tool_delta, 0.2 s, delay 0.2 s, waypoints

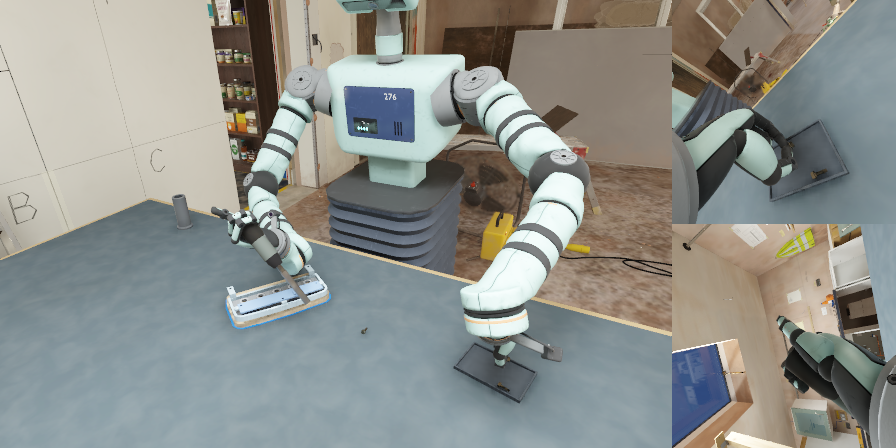R -169 281 650, 18 -92 -35, -81 7 -59, 0, tips 61 77 65, 17 31 73, 4 23 62. L 254 516 511, 4 100 0, -46 2 -89, 0, tips 16 -34 90, 16 -45 91, 5 -38 53. Base. Camera 549, -2 44 90, 100 4 0

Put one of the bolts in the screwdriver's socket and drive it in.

R500500501499499499500t493503501i500499489m500502490 L486509477493500467500t500496498i501504497m500501500 B500500500
